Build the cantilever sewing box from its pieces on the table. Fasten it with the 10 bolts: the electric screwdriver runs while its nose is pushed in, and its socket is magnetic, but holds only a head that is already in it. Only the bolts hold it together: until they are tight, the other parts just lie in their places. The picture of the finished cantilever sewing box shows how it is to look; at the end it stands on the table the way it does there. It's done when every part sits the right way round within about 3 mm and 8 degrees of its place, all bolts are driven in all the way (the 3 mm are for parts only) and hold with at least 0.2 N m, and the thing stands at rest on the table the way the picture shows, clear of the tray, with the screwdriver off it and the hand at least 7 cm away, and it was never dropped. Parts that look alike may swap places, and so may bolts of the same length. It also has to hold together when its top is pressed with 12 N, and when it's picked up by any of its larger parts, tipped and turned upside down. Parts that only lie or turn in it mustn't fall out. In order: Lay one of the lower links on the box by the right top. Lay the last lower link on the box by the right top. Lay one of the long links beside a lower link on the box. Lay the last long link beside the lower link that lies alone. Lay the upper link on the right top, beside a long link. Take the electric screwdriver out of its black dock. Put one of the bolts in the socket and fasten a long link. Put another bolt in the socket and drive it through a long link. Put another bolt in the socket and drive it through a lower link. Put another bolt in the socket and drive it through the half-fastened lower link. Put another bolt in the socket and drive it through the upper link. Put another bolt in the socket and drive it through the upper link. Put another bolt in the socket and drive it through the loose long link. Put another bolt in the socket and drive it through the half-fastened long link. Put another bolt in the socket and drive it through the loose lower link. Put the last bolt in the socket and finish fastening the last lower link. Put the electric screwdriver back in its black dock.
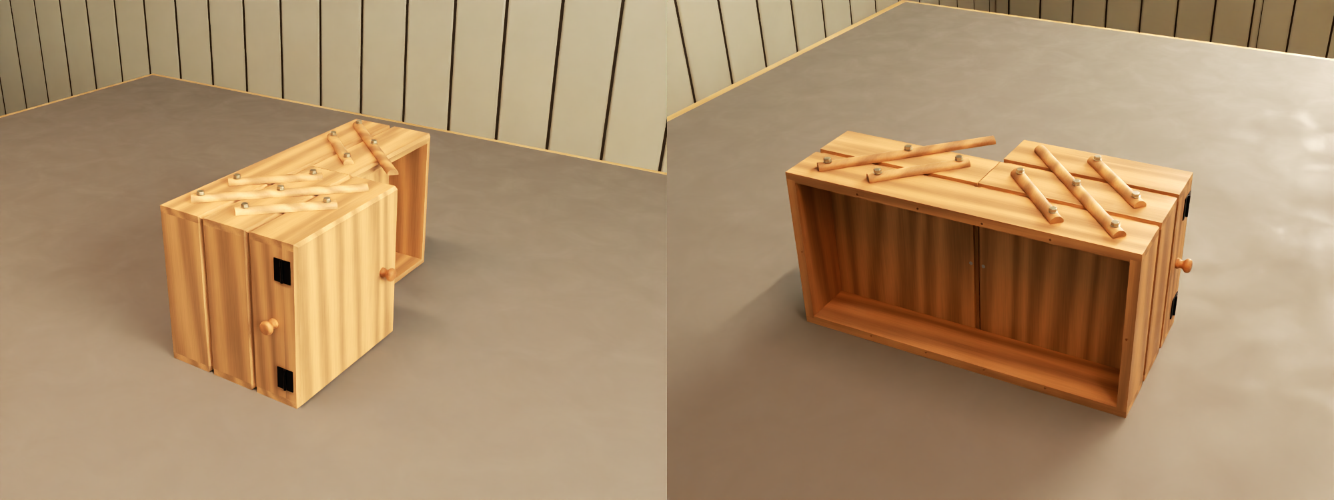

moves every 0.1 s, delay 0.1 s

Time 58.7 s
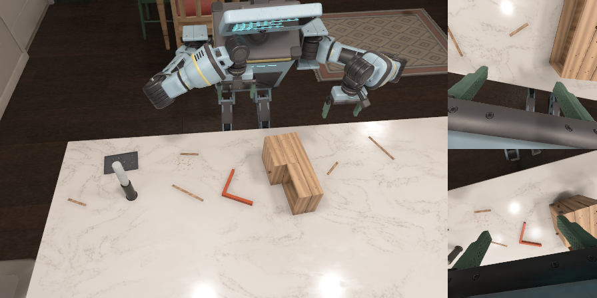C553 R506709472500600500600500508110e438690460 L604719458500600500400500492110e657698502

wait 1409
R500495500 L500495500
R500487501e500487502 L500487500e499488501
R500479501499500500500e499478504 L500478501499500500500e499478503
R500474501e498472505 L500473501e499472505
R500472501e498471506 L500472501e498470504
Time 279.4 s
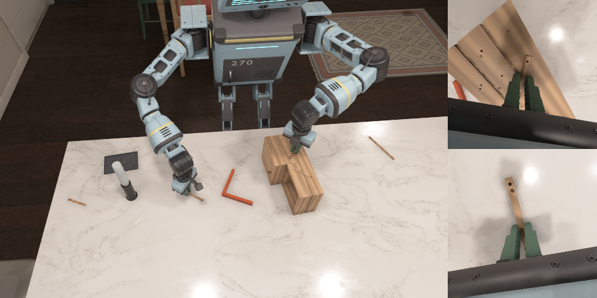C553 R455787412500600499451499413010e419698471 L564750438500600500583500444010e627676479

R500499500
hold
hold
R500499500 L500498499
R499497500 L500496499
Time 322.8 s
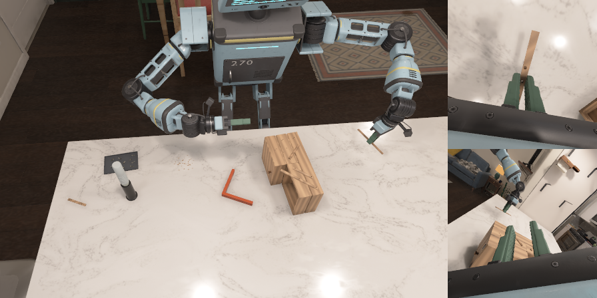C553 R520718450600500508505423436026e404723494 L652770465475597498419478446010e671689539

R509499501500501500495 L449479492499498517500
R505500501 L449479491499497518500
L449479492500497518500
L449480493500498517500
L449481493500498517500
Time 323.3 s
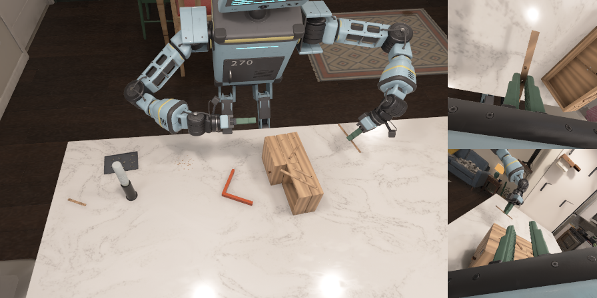C553 R524717451600500507505423436024e407724492 L623758461446584495433454443010e670688536

L451481493500498517500
L450479492500498517500e496499485
L451478491501498517500
L451478490501498518500
L451479491501498518500
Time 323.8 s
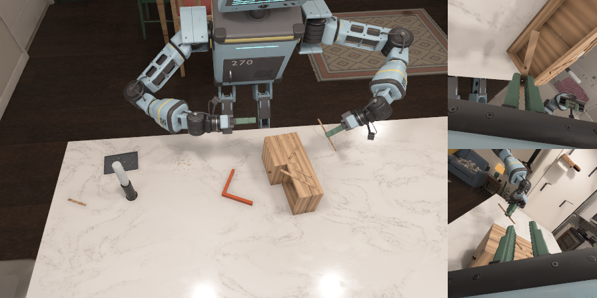C553 R523717451600500507505423436024e407723492 L596747456423563494452436440010e668689528

L450478491500498517500
L449477492500499517500e492506479
L451478493501499517500
L452478493501499517500
L453477493501499518500
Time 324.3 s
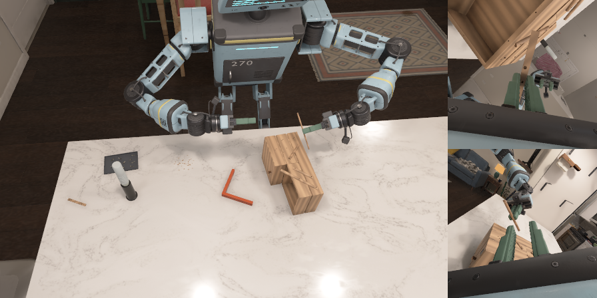C553 R523717451600500508505423436024e407724492 L569735452407536493476425438010e664693517

L453478493501499518500e485518478
L454480493501499516500
L457483493501499514500
L460487495501499512500
L466488496500499509500
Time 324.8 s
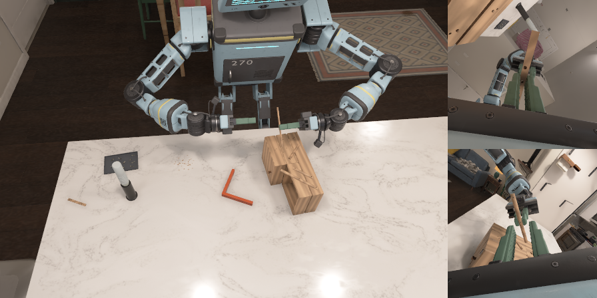C553 R523717450600500508505423436024e407723492 L544724448401508492499423436010e656703505

L474492497500500506500
L482496498500500503500
L489498499
L495500500
hold
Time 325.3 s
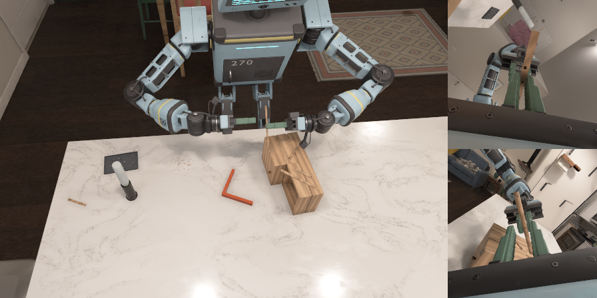C553 R523717451600500508505423436024e407723492 L533721447400500491506423436010e649710499

hold
L500500500
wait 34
R501501500
R503501500
R507500501500499501500
R512499501500498501500
R515499501
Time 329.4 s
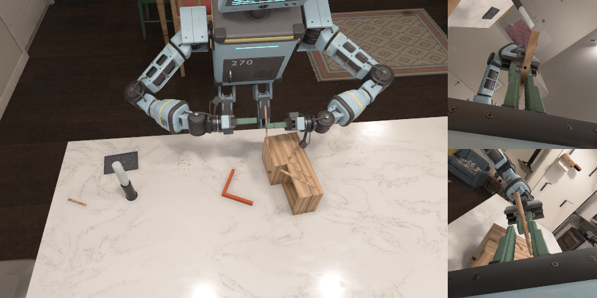C553 R525717451600501508506423436024e408724491 L533721447400500491505423436010e648710498

R515499502500499501503e508498489
R512499502
R509500501500499500493
R507500501
R506501501500500500491
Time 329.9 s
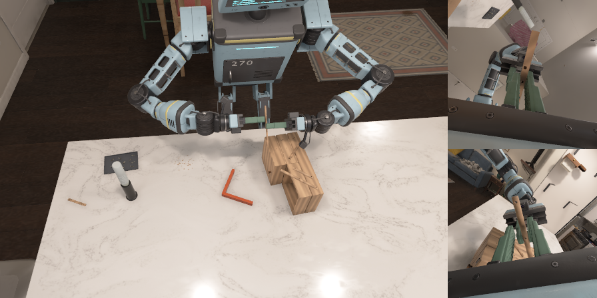C553 R532717452599502510508423436026e412724486 L533721447400500491505423436010e648710498

R504500500
R502499500
R501499500
hold
hold
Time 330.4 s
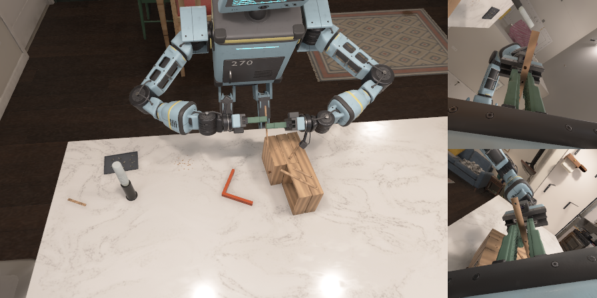C553 R534717452599502510508423436017e413724485 L533721447400500491505423436010e648710498

R500500500500500500491
hold
hold
R500500500
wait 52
L500500500500500500515
L500500500500500500512
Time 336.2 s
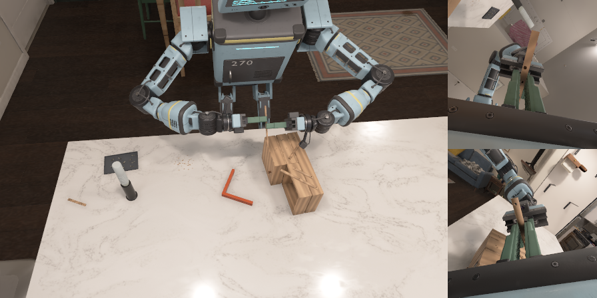C553 R534717452599502511508423436009e413724485 L533721447400500491505423436010e648710498

R499500500 L501500500
R498500500 L503500500
R496500499 L506500500
R495500499500500502500 L510500501
R496503499500500505500 L516500502500500499500
